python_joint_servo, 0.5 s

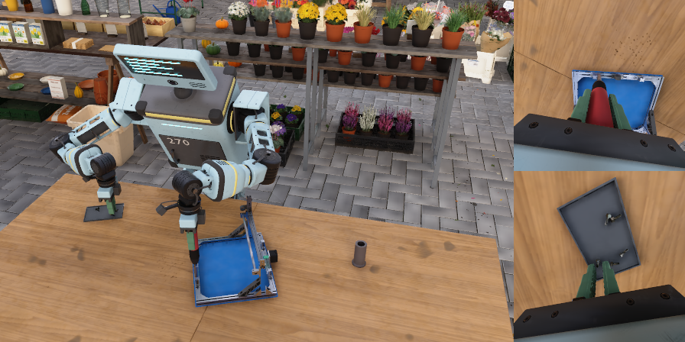R joints 77 53 -59 130 -113 102 143, 384 -233 33, -1 -1 -100, -97 -25 1, 14. L joints 117 29 -74 68 80 -101 142, 642 227 177, 4 1 -100, -97 -26 -4, 31. Torso joints 362. Base. Camera 1747 778 1190, -81 -25 -53, -28 96 -2
right.servo_j([1.349, 0.923, -1.033, 2.266, -1.969, 1.772, 2.502])
right.gripper.move(0.014)
left.servo_j([2.038, 0.500, -1.283, 1.181, 1.395, -1.761, 2.485])
left.gripper.move(0.031)
torso.move(0.362)
base.move(0.000, 0.000, 0.000)

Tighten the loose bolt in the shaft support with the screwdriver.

right.servo_j([1.349, 0.921, -1.033, 2.263, -1.969, 1.772, 2.500])
left.servo_j([2.019, 0.504, -1.283, 1.183, 1.390, -1.743, 2.482])
left.gripper.move(0.000)
